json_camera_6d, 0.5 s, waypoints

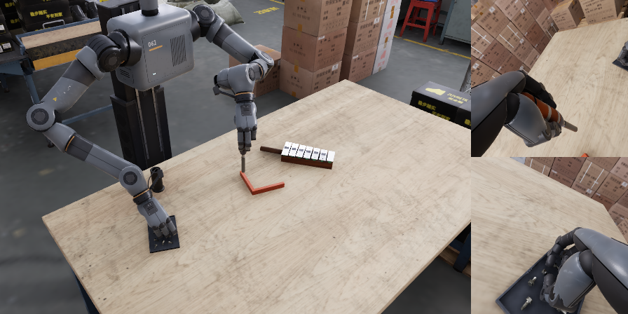R -223 249 1323, 22 73 64, 52 47 -71, 3, tips 17 32 108, 25 60 109, 6 44 75, -13 40 67. L 23 -43 1309, 1 81 59, -14 -58 80, 21, tips 17 -28 123, 25 -66 124, 6 -66 123, -14 -43 56. Base. Camera 991, -1 -81 -59
{"right": {"position": [-0.223, 0.249, 1.323], "rotation": [0.828, -0.487, 0.277, 0.517, 0.473, -0.714], "gripper": 0.003, "thumb": [0.017, 0.032, 0.108], "index": [0.025, 0.060, 0.109], "middle": [0.006, 0.044, 0.075], "ring": [-0.013, 0.040, 0.067]}, "left": {"position": [0.023, -0.043, 1.309], "rotation": [-0.990, 0.093, -0.104, -0.139, -0.584, 0.800], "gripper": 0.021, "thumb": [0.017, -0.028, 0.123], "index": [0.025, -0.066, 0.124], "middle": [0.006, -0.066, 0.123], "ring": [-0.014, -0.043, 0.056]}, "base": [0.000, 0.000, 0.000]}

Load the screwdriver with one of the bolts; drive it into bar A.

{"right": {"position": [-0.224, 0.256, 1.330], "rotation": [0.822, -0.511, 0.252, 0.516, 0.480, -0.709], "gripper": 0.003, "thumb": [0.017, 0.033, 0.107], "index": [0.025, 0.060, 0.109], "middle": [0.006, 0.044, 0.075], "ring": [-0.013, 0.040, 0.067]}, "left": {"position": [0.023, -0.044, 1.308], "rotation": [-0.990, 0.094, -0.103, -0.139, -0.584, 0.800], "gripper": 0.007, "thumb": [0.022, -0.059, 0.111], "index": [0.024, -0.051, 0.119], "middle": [0.006, -0.053, 0.118], "ring": [-0.013, -0.043, 0.057]}, "base": [0.000, 0.000, 0.000]}
